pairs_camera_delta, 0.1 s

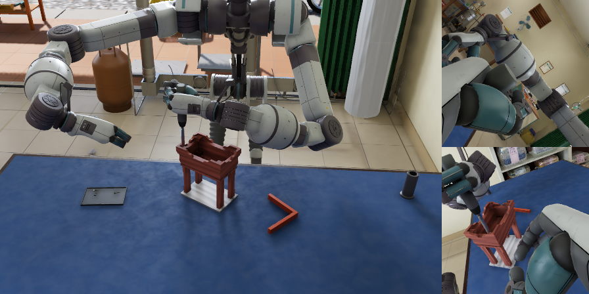R -323 -31 1463, 35 23 91, 84 34 -41, 2, tips 25 42 133, 27 75 135, 9 54 92. L -170 -193 1502, -53 -48 70, 85 -24 47, 0, tips 47 -80 126, 30 -53 80, 8 -51 81. Base. Camera 1803, 0 -83 -55

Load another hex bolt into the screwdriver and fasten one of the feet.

R: position x=+0 y=+1 z=+0 grip=-1 thumb thumb_x=+0 thumb_y=+0 thumb_z=+0 index index_x=+0 index_y=+0 index_z=+0 middle middle_x=+0 middle_y=+0 middle_z=-1 | L: position x=+0 y=+2 z=+1 rotation rx=+1.1 ry=-0.2 rz=+0.4 thumb thumb_x=-5 thumb_y=-9 thumb_z=-6 index index_x=+1 index_y=-5 index_z=-11 middle middle_x=+0 middle_y=-2 middle_z=-4 | base forward=+0 left=+0 turn_left=+0.0
